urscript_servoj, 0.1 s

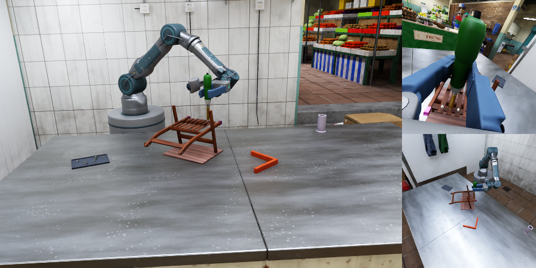R joints -58 43 87 -85 88 -50, 567 385 255, 82 -56 -9, -57 -82 1, 25. Torso joints 55. Base. Camera 1924 324 534, -95 3 -32, 5 100 -3
servoj([-1.0052, 0.7501, 1.5200, -1.4802, 1.5426, -0.8725])
rq_move(184)
set_torso([0.055])
set_base([0.000, 0.000, 0.0000])

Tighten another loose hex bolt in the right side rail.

servoj([-1.0053, 0.7501, 1.5199, -1.4800, 1.5422, -0.8711])
rq_move(255)
